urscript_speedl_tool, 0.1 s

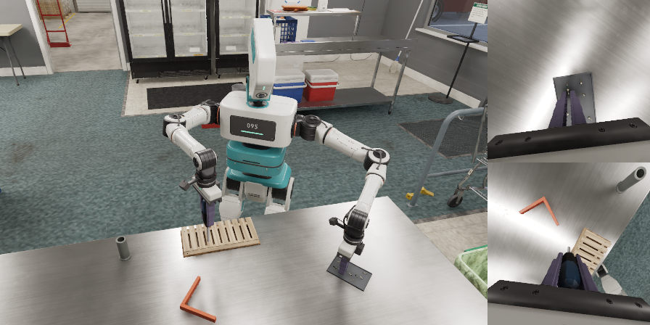R -107 819 863, 0 100 0, -55 0 83, 30. L 410 1017 811, 0 100 0, 60 0 80, 9. Base. Camera 1035, 2 55 83, 100 -3 0

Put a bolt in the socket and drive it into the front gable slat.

speedl(in_tool([0.000, 0.000, 0.000, 0.00, 0.00, 0.00]), a=5) # right
rq_move(255) # right
speedl(in_tool([0.000, -0.007, 0.011, 0.00, 0.00, 0.00]), a=5) # left
rq_move(236) # left
set_base([0.000, 0.000, 0.00])
